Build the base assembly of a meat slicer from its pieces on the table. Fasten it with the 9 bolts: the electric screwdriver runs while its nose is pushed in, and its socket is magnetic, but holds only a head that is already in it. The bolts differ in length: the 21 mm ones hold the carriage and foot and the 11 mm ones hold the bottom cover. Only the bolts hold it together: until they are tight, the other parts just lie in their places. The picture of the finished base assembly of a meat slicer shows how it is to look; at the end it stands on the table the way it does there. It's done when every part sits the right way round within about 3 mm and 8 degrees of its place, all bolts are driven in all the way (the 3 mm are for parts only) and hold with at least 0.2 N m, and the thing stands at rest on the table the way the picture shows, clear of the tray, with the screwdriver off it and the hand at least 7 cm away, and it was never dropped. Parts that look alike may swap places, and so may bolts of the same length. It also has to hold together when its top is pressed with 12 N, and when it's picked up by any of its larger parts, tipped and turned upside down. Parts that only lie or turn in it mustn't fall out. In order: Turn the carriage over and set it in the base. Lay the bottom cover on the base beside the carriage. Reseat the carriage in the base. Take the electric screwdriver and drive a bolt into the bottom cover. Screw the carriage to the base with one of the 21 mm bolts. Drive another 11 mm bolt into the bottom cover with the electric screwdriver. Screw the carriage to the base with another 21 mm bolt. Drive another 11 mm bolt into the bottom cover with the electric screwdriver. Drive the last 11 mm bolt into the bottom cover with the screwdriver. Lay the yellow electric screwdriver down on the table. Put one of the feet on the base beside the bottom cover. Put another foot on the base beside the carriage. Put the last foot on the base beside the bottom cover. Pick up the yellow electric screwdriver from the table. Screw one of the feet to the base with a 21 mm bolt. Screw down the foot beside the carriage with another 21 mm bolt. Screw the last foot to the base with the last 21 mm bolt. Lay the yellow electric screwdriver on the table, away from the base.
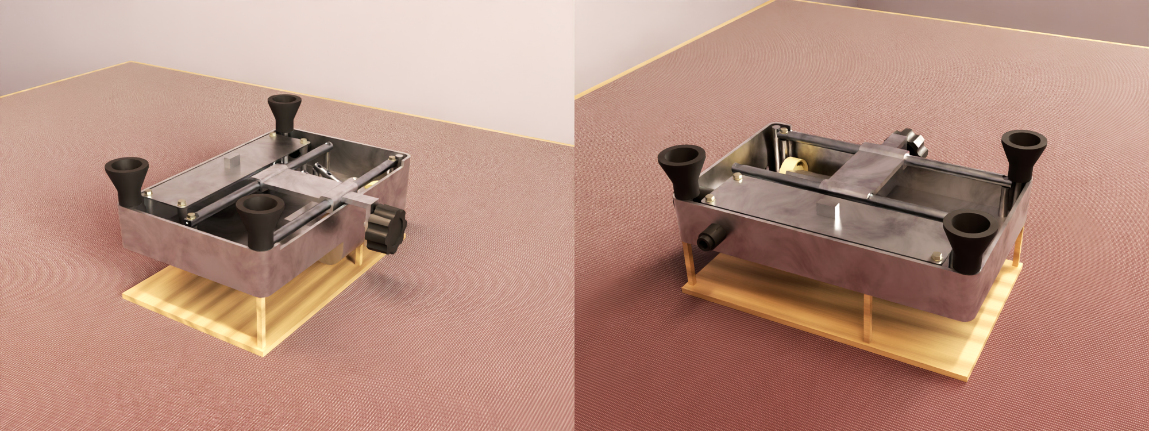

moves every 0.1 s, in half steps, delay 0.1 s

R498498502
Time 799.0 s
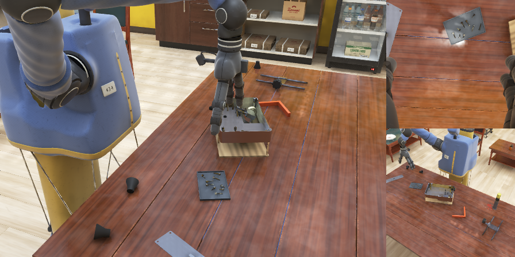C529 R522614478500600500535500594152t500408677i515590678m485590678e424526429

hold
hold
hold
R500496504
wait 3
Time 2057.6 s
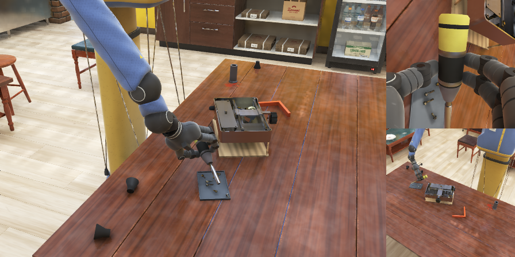C529 R508665509549570553580440504031t500473677i515527678m485527678e407514511

hold
hold
hold
hold
hold
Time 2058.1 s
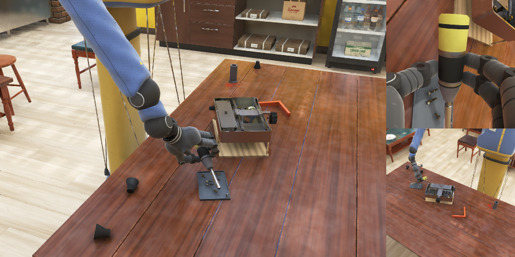C529 R509668509550570551580440504031t500473677i515527678m485527678e408515511

hold
hold
R498496502
hold
hold
hold
hold
hold
hold
hold
hold
hold
hold
hold
Rm500483494
hold
hold
Ri500483495
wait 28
R506500504500500494500
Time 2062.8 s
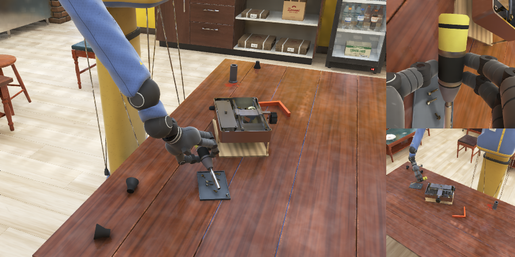C529 R509668509550570551580440504031t500473677i515526678m485526678e408515511

R518508508502500488500
R520514510504500486500
R516514506502502490500
R506512502500502494500e524522500
R504510500i500484495
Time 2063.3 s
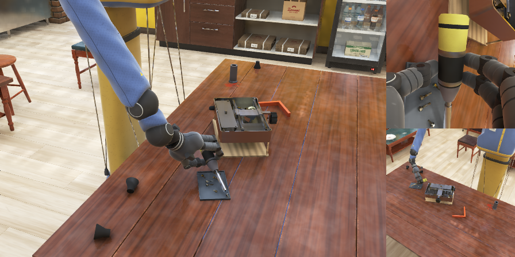C529 R513672510556565552575434503031t500473677i515526678m485526678e411520511

R502506498
hold
hold
hold
hold
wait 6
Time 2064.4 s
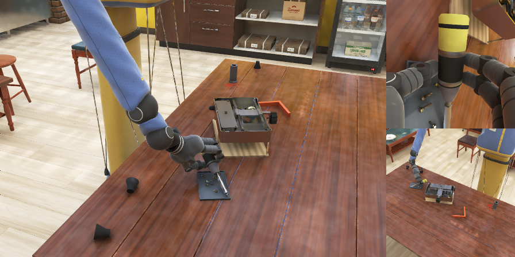C529 R514674509556564552574433503031t500473677i515526678m485526678e414522511

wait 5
Rm500484495
hold
R500494500502498500500
R502494500
R502494500
R500492498
R500492496
R500494498
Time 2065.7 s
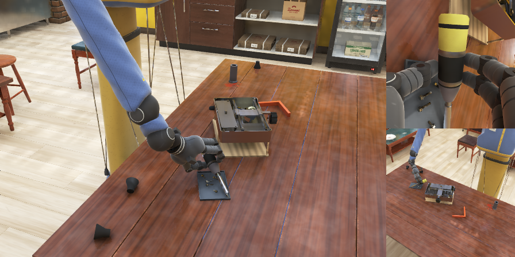C529 R514674509556564553574433503031t500473677i515526678m485526678e414522511

hold
hold
hold
hold
Rt500522492
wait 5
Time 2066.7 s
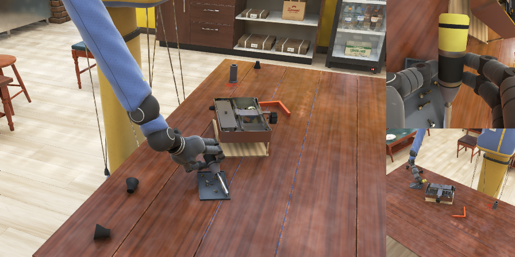C529 R514674508556564553574433503031t500473677i515526678m485526678e415522511

hold
hold
hold
hold
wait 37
R500496502498498502500
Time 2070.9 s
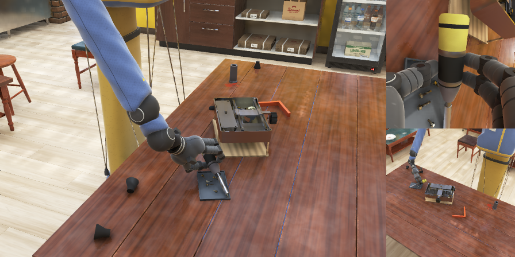C529 R514674508556564553574433503031t500473677i515526678m485526678e415522511

R500498502494496508500
R502500502488494512500
R504500504486492514500
R502500504486492516500
R502498502488492518500
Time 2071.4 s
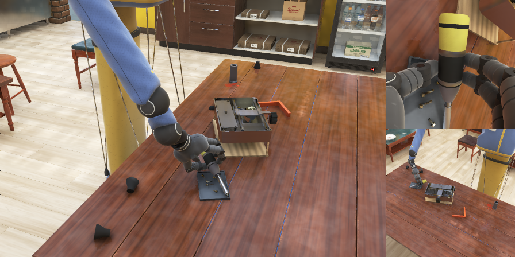C529 R514675509547572550580440511031t500473677i515527678m485526678e417520510

R502494502490492520500
R502492504490492520500
R502492504490492520500
R500492504492492520500
R500494502492492520500
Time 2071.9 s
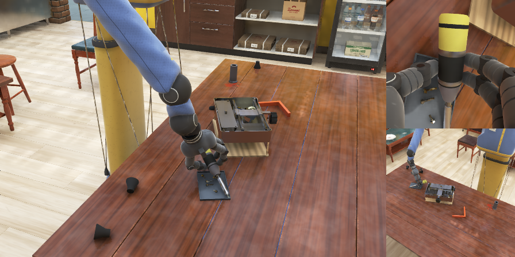C529 R514676509531584546587456521031t500473677i515526678m485526678e422517509

R502494502492492520500
R502492502490492520500
R502492504490492520500
R502492504492492520500
R504492504492492520500e566498501
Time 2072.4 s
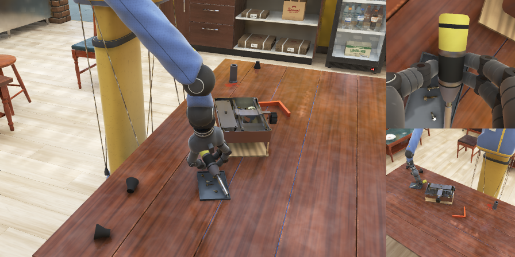C529 R514676509513591540592474530031t500473677i515527678m485527678e432515509

R502494504492492520500
R504494504490492520500e560510503
R502494504490492520500
R502494504492492520500
R502494504492492520500
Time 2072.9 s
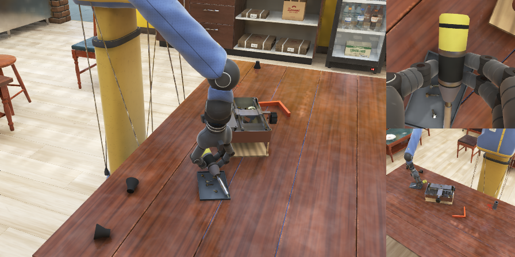C529 R515675509494594534592493537031t500473677i515527678m485527678e445515509

R504494504490492520500
R504494504490494520500
R504496504492494520500e568520515
R502496504492492520500e562530517
R502496504490492520500
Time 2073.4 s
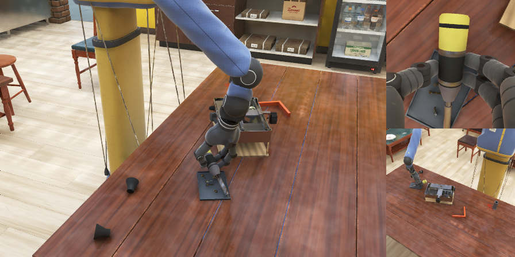C529 R515676509475593526590512543031t500473677i515527678m485527678e460516511

R502496504492492518500e560526519
hold
R498496502498498504500
R498494502
hold
